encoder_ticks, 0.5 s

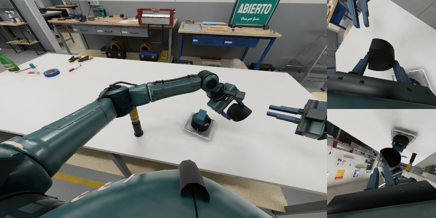R joints 43 87 -58 100 -16 40 54, 480 -328 217, 54 78 -31, -78 32 -54, 16. L joints 74 -1 -78 68 84 -50 -83, 505 -217 173, 11 -73 -68, -53 54 -66, 66. Torso joints 361. Base. Camera 109 15 531, 69 13 -71, 18 -98 0
2538,3039,1385,3190,1865,2509,2659,16,2885,2033,1165,2826,3003,1482,1105,66,361,0,0,2048

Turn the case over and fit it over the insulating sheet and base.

2543,3042,1388,3193,1860,2510,2670,16,2999,2069,1054,2904,2918,1391,987,58,356,0,0,2048
